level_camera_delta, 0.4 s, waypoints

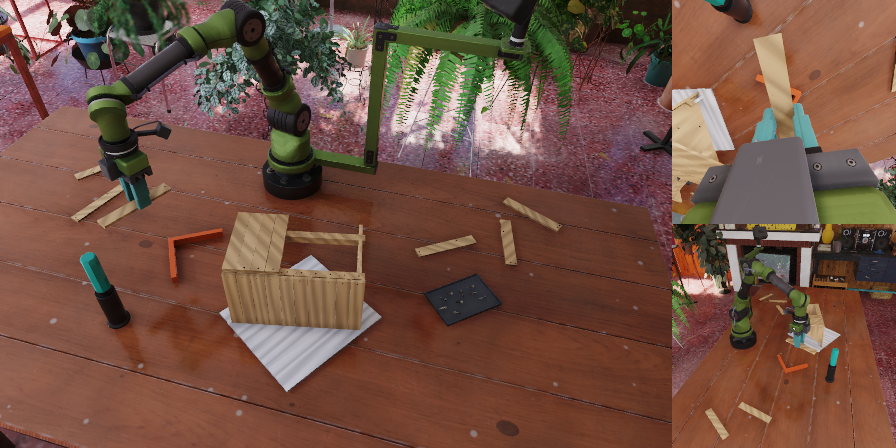R -399 677 766, 0 100 -1, -77 1 64, 26. Camera 887, 2 70 72, 100 -2 0

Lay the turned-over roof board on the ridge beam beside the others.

R582483476500573499494
